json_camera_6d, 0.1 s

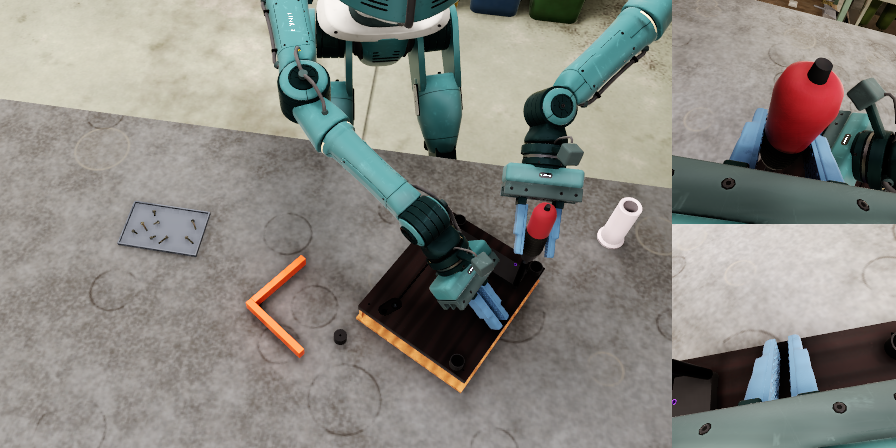R 258 151 1098, 60 74 30, -60 66 -44, 11. L 295 36 1014, -12 99 -2, -99 -12 10, 34. Base. Camera 1830, 0 -54 -84
{"right": {"position": [0.258, 0.151, 1.098], "rotation": [0.528, -0.083, -0.845, -0.604, 0.663, -0.442], "gripper": 0.011}, "left": {"position": [0.295, 0.036, 1.014], "rotation": [-0.099, -0.027, -0.995, -0.988, -0.116, 0.101], "gripper": 0.034}, "base": [0.000, 0.000, 0.000]}

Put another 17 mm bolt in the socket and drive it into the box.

{"right": {"position": [0.256, 0.157, 1.112], "rotation": [0.549, -0.061, -0.834, -0.603, 0.662, -0.445], "gripper": 0.011}, "left": {"position": [0.294, 0.033, 1.011], "rotation": [-0.086, -0.028, -0.996, -0.988, -0.124, 0.089], "gripper": 0.010}, "base": [0.000, 0.000, 0.000]}
